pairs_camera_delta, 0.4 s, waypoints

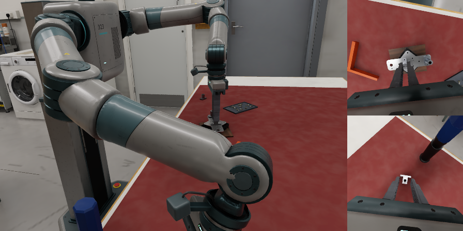R 7 309 428, -36 90 26, -25 -36 90, 40. L 174 8 1073, 5 92 38, -3 -38 92, 14. Base. Camera 488, -6 -92 -38

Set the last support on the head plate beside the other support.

R: position x=-1 y=+22 z=+8 rotation rx=-1.5 ry=-2.0 rz=+4.0 | L: position x=+0 y=+0 z=+0 rotation rx=+0.1 ry=+0.0 rz=+0.0 grip=-13 | base forward=+0 left=+0 turn_left=+0.0
